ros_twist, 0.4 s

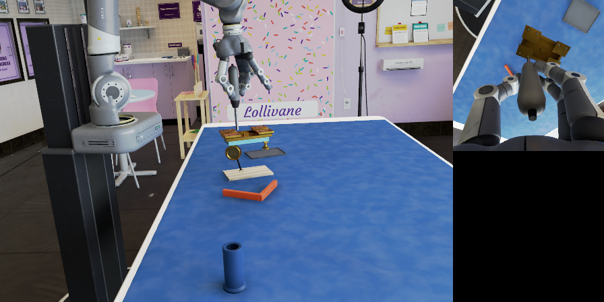R 454 98 307, 1 4 -100, 66 75 3, 17, tips 0 -20 176, 30 18 178, 0 20 177, -30 108 170. Base. Camera 780 -1210 504, -26 92 -28, 96 26 -6

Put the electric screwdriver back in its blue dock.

twist: {linear: {x: 0.002, y: 0.002, z: 0.019}, angular: {x: 0.00, y: 0.00, z: 0.00}}
gripper: {position: 0.002}
thumb: {thumb_x: 0.000, thumb_y: 0.000, thumb_z: 0.000}
index: {index_x: 0.000, index_y: 0.000, index_z: 0.000}
middle: {middle_x: 0.000, middle_y: 0.000, middle_z: 0.000}
ring: {ring_x: 0.000, ring_y: 0.000, ring_z: 0.000}
cmd_vel: {linear: {x: 0.000, y: 0.000}, angular: {z: 0.000}}
